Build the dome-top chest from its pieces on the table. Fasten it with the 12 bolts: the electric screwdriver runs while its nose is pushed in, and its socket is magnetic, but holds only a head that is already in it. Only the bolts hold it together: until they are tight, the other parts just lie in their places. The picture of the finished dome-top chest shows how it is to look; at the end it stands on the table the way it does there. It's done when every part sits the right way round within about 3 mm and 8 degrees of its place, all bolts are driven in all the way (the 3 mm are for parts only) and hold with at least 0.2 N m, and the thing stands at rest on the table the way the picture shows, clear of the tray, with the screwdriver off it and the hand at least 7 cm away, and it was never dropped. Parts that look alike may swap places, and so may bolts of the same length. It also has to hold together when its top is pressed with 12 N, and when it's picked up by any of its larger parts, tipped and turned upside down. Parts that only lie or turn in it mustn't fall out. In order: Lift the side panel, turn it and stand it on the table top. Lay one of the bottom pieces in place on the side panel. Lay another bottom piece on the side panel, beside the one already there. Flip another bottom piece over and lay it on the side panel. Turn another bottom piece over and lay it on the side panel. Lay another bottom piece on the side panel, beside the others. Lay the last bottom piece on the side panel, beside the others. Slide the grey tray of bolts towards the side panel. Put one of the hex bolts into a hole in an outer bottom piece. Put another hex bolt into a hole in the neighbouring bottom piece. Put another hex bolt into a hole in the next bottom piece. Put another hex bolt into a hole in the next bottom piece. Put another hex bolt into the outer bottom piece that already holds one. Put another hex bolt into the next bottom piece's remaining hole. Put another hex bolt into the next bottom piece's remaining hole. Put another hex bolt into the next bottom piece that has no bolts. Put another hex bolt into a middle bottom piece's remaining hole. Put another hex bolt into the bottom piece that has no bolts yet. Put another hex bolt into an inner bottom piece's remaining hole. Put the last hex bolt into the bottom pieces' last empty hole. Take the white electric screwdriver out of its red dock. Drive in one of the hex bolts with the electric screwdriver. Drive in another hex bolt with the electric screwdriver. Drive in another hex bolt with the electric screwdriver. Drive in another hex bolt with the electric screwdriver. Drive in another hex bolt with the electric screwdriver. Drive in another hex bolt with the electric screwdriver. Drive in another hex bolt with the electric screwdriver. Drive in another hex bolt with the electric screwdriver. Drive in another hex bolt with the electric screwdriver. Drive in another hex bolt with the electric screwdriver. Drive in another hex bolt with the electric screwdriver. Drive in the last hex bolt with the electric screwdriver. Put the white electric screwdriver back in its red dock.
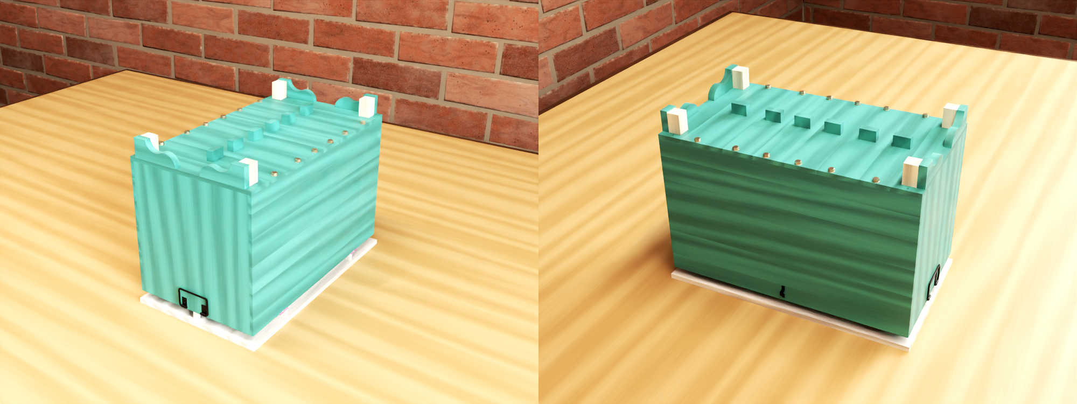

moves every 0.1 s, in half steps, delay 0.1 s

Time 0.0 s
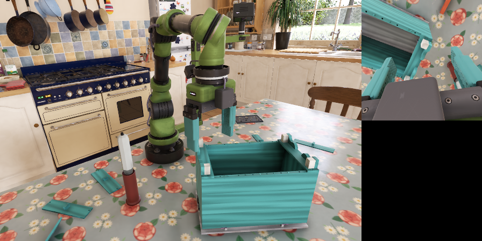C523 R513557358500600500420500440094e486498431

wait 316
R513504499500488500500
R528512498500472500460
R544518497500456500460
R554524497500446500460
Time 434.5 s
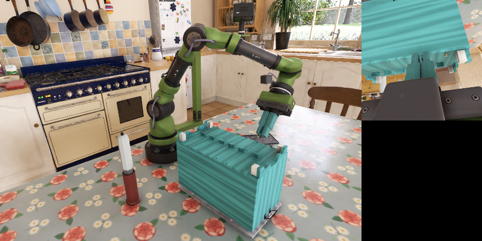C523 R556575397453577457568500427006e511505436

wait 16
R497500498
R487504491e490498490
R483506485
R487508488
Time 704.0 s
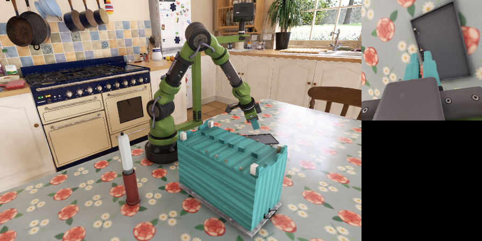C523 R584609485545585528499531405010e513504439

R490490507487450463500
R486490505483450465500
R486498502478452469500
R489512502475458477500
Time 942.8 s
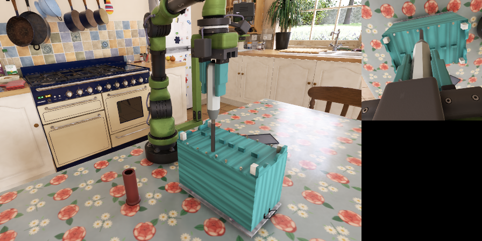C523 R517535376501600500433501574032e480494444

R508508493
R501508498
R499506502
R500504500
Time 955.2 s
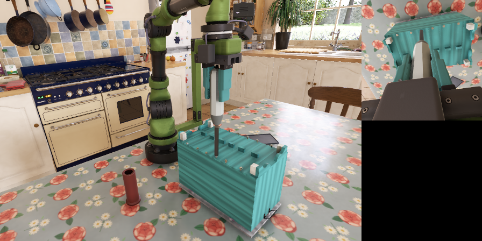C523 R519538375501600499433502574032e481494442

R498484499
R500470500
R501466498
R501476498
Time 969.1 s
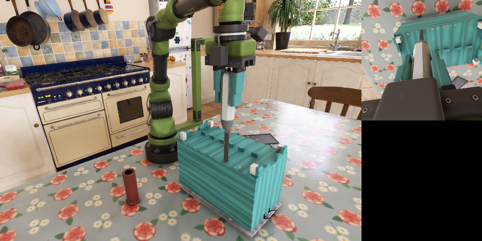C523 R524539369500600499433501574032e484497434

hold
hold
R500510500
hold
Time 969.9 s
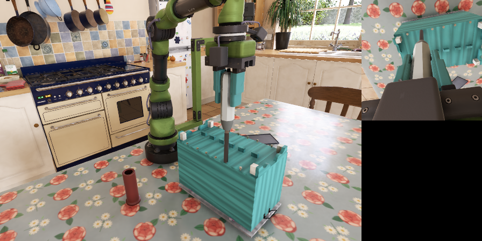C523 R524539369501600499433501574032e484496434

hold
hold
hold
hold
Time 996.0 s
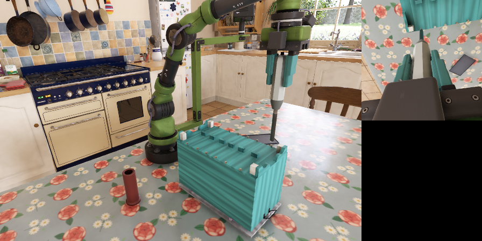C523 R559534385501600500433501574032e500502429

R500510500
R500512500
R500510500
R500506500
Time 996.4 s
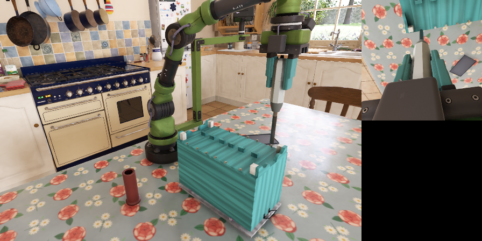C523 R559536385501600500433501574032e499502429

R500504500
R500504500
R500506500
R501510498
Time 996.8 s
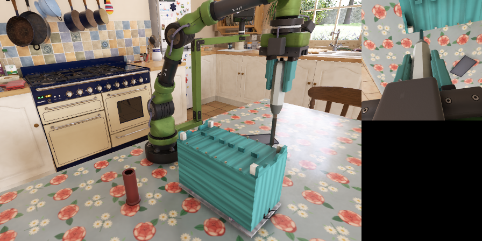C523 R559537385501600500433501574032e498501429

R501512498
R500512497
R500512500
hold
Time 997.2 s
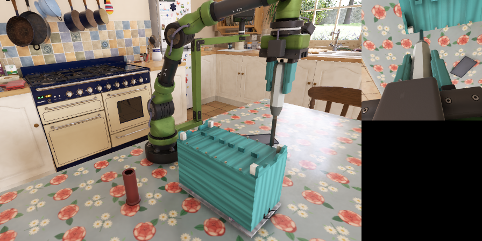C523 R559538385501600500433501574032e498501429

hold
hold
hold
hold
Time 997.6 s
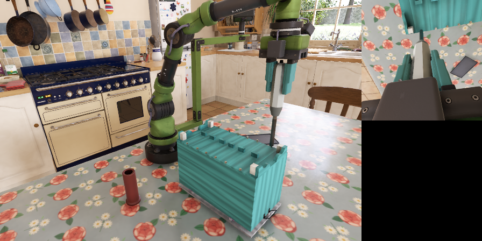C523 R559538385501600499433501574032e498501429

hold
R501508498
hold
R498508499
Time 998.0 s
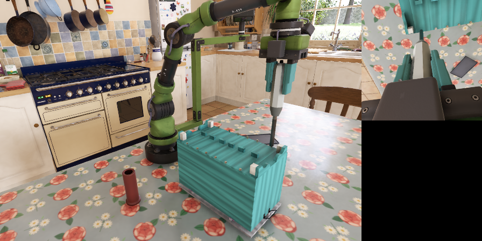C523 R559539385501600499433501574032e498501429

R498508499
hold
R501510498
hold
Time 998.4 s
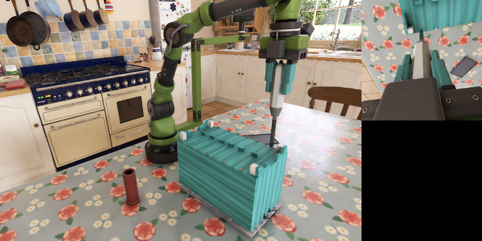C523 R559539385501600499433501574032e498501430

hold
hold
hold
hold
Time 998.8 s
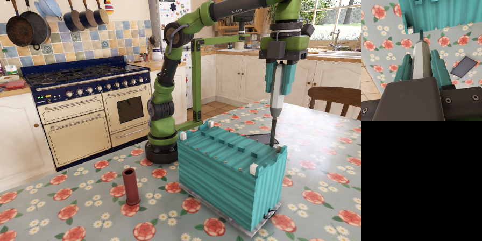C523 R559539385501600499433501574032e498501429

hold
R500510500
hold
hold
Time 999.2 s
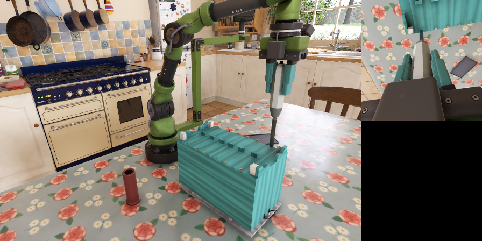C523 R559539385501600499433501574032e498501430

hold
hold
hold
hold
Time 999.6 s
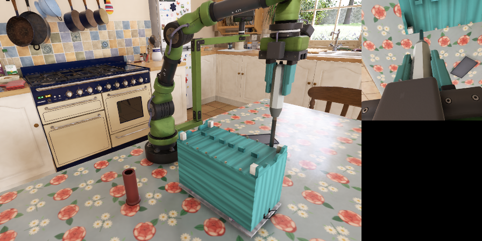C523 R559539385501600499433501574032e498501430

R501510498
hold
hold
hold
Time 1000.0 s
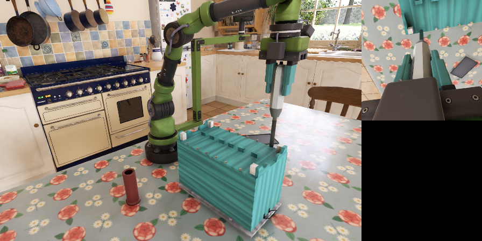C523 R559539385501600499433501574032e498501430

hold
hold
hold
hold
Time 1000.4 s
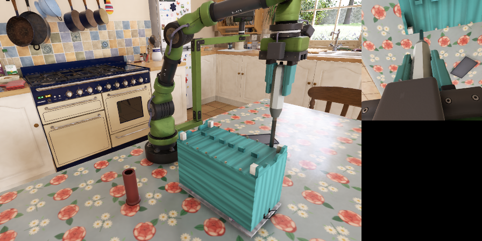C523 R559539385501600499433501574032e498501430

hold
hold
hold
hold
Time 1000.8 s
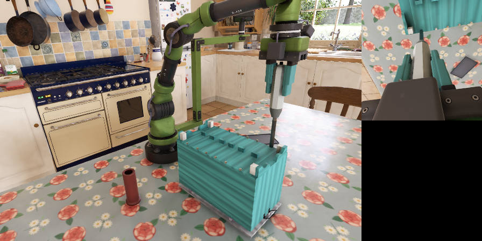C523 R559539385501600499433501574032e498501430

hold
hold
hold
hold
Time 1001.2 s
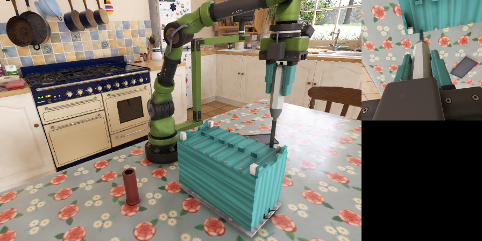C523 R559540385501600499432501574032e498501429

hold
hold
hold
hold
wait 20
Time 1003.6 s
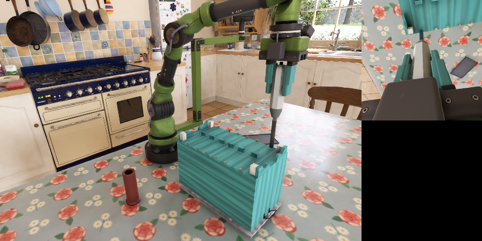C523 R559540385501600499433501574032e498501430

hold
hold
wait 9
R500504500
R500490500
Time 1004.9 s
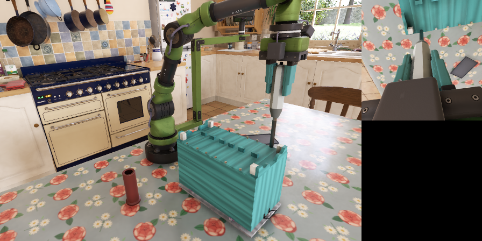C523 R559539385501600499433501574032e498501430

R496478502
R482476521
R465480541
R466492542
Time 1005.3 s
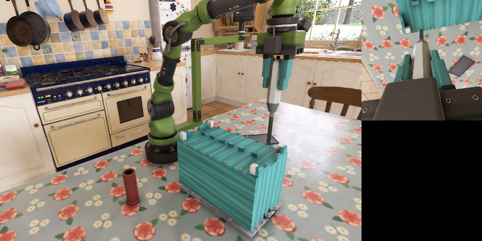C523 R557536388501600500433501574032e497500431

R476500529
R487506515
R496506505
R500506500
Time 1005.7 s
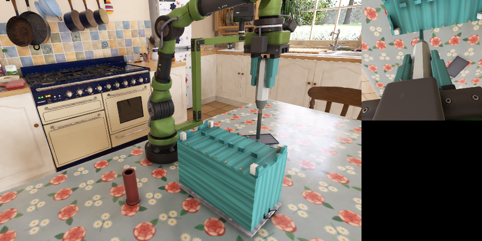C523 R552536394501600500433501574032e491496438

R500504500
R500504500
R500506500
R500510500
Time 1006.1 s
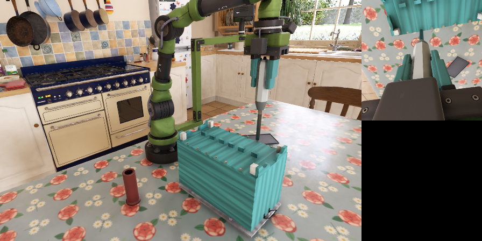C523 R552537394501600500433501574032e490496439

R500512500
hold
R500510497502500501500
R500512500
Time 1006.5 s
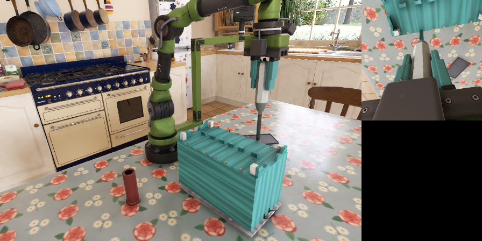C523 R552538393501600499433502574032e490496439

hold
hold
hold
hold
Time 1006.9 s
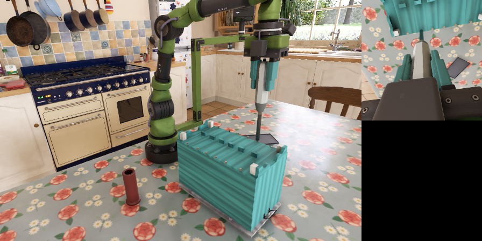C523 R552538394501600499433501574032e490496439

R501510498
R500510500
hold
R500508500
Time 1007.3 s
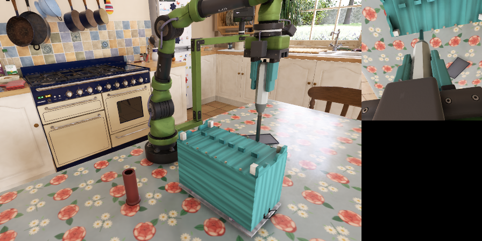C523 R552539393501600499433501574032e490496439

hold
hold
hold
R500508500
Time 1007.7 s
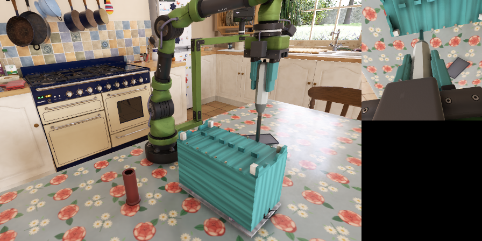C523 R552539393501600500433501574032e490496439

hold
R500508500
hold
hold
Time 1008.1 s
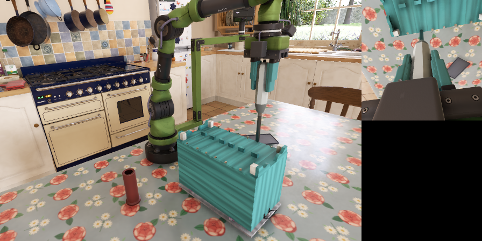C523 R552539393501600500433501574032e490496439

R500508500
R500510500
hold
hold
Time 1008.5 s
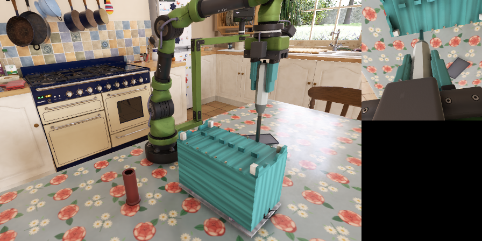C523 R552539393501600500433501574032e490496439

hold
hold
hold
hold
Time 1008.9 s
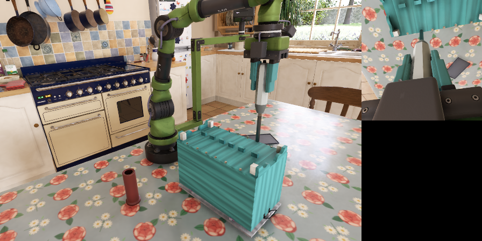C523 R552539393501600500433501574032e490496439

R500510500
hold
hold
hold
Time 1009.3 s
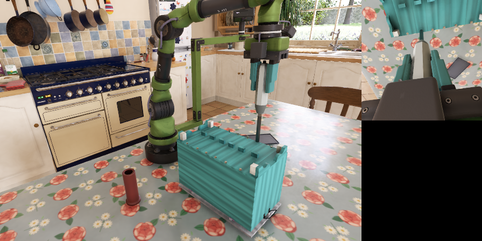C523 R552539393501600500433501574032e490496439

hold
hold
hold
hold
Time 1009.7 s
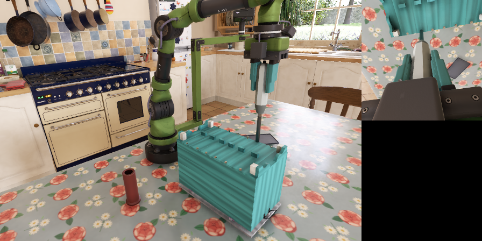C523 R552539393501600500433501574032e490496439

hold
hold
hold
hold
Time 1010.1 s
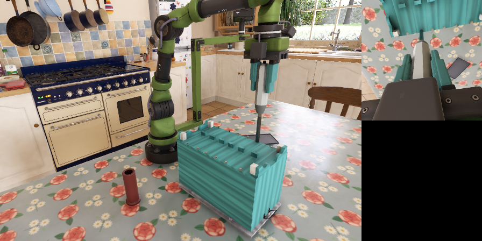C523 R552540393501600500433501574032e490496439

hold
hold
hold
hold
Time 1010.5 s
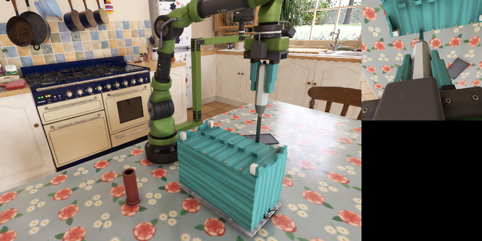C523 R552540393501600500433501574032e490496439

hold
hold
hold
hold
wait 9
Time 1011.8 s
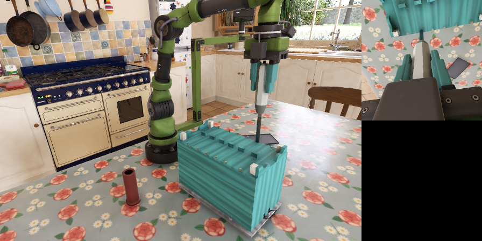C523 R552540393501600500433501574032e490496439

hold
hold
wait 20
R500498500
R500484500
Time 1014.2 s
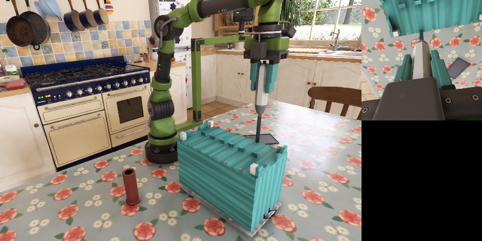C523 R552539393501600500433501574032e490496439

R493478510
R478474526
R474484533
R478496526
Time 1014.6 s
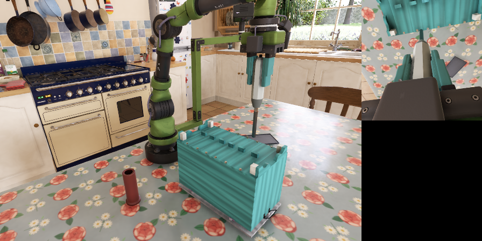C523 R549535397501600500433501574032e489495441

R487504515
R494506505
R499506502
R500504500
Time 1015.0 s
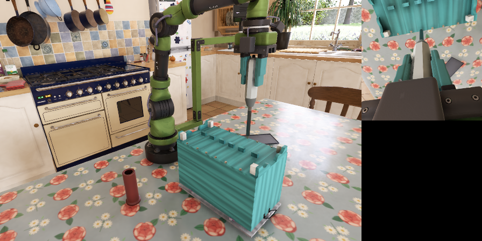C523 R547537400501600500433500574032e486494446

R500504500
R500504500
R500508500
R500510500
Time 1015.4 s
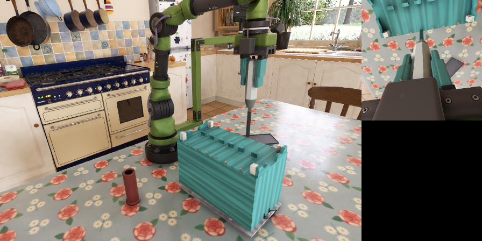C523 R547537400501600500433501574032e486494446

R500512500
R500512500
hold
R500510500
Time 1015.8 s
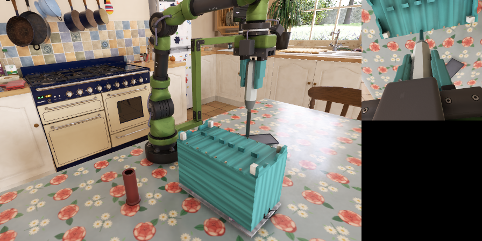C523 R546538400500600500433501574032e485494446

R500510500
hold
R500508500
hold
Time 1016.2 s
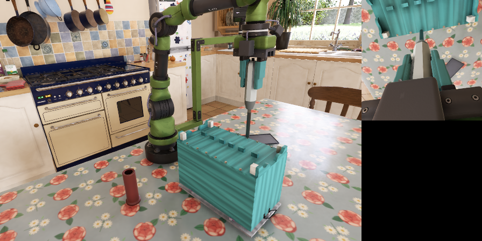C523 R546538400501600500433501574032e485494446

hold
R500508500
hold
R500508500
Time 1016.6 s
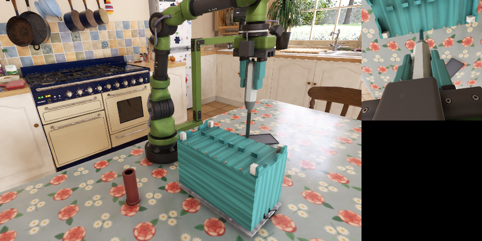C523 R546539400501600500433501574032e485494446

hold
R500510500
hold
hold
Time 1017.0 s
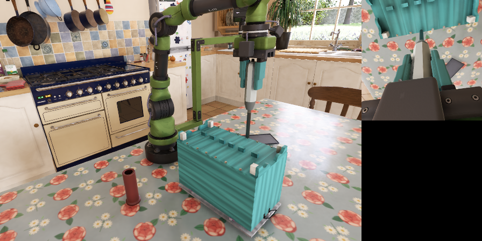C523 R546539400501600500433501574032e485494446

hold
hold
hold
hold
